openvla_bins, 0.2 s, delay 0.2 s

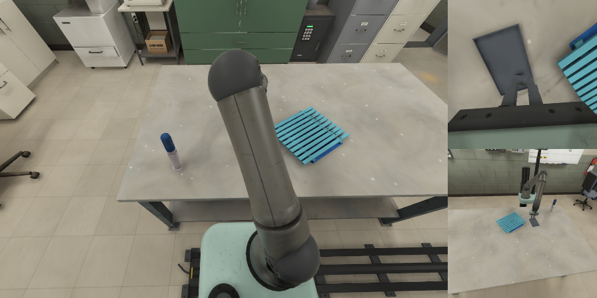R 137 -108 822, 6 60 80, 100 -1 -6, 18. Base. Camera 673, 0 -57 -82

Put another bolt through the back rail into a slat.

127 132 127 105 121 83 42 128 128 128
